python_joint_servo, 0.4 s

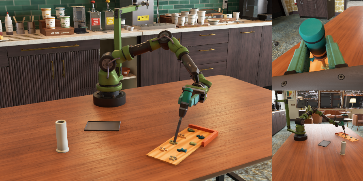R joints -15 64 -44 81 -78 75 -76, 452 -315 157, -19 -98 -5, -98 18 7, 32. Camera 664 -1599 605, -29 91 -30, 95 31 0
arm.servo_j([-0.269, 1.125, -0.767, 1.421, -1.358, 1.307, -1.330])
arm.gripper.move(0.032)

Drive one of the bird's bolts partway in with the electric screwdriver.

arm.servo_j([-0.277, 1.101, -0.770, 1.432, -1.358, 1.307, -1.347])
arm.gripper.move(0.000)
